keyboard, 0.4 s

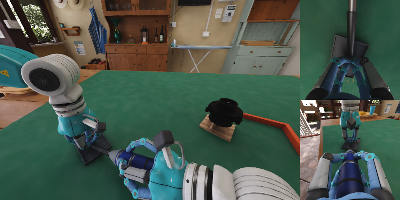R -46 238 130, -84 32 45, 53 67 52, 28, tips 0 -21 122, 21 0 122, 0 21 123, -21 0 122. L -186 280 206, 0 100 0, 31 0 -95, 0, tips 0 6 123, 7 0 123, 0 -7 123, -6 0 123. Base. Head 0 32. Camera 297, 0 52 85, 100 0 0

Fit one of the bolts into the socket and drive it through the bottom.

R> a1 x15 L> f1 w1
